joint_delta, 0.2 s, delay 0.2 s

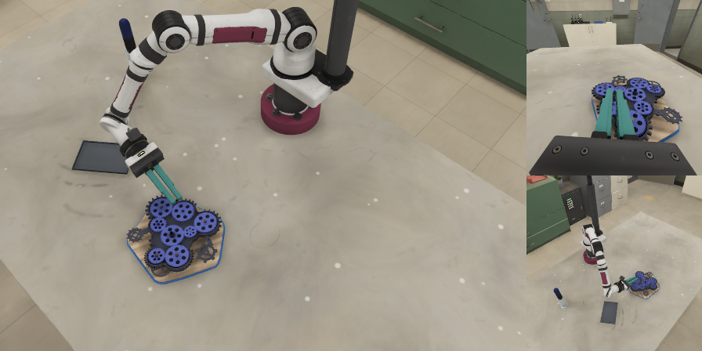R joints 27 70 78 30 107 3, 443 23 82, 10 96 -26, 99 -13 -11, 6. Camera 731 574 1024, -42 -39 -82, -68 73 0

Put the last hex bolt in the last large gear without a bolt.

R496538512548510434494
